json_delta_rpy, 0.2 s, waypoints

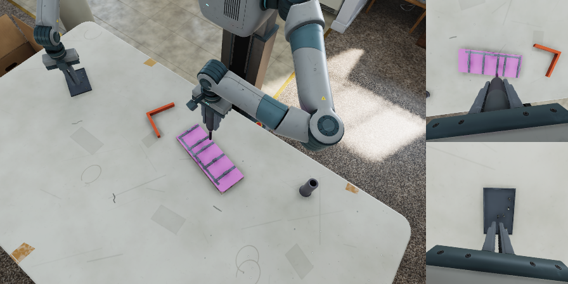R 575 -482 43, 0 1 -100, -83 56 0, 8. L 445 191 185, -1 0 -100, -1 -100 0, 37. Base. Camera 890 502 1056, -39 -26 -88, -60 80 3

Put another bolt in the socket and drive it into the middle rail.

{"right": {"position": {"x": 1.2, "y": -1.6, "z": -6.0}, "rotation": {"roll": -0.1, "pitch": 0.0, "yaw": 0.4}, "grip": 0.07}, "left": {"position": {"x": 2.8, "y": -0.4, "z": 4.0}, "rotation": {"roll": 0.2, "pitch": -0.2, "yaw": -0.1}, "grip": 0.00}, "base": {"forward": 0.0, "left": -0.1, "turn_left": 0.0}}
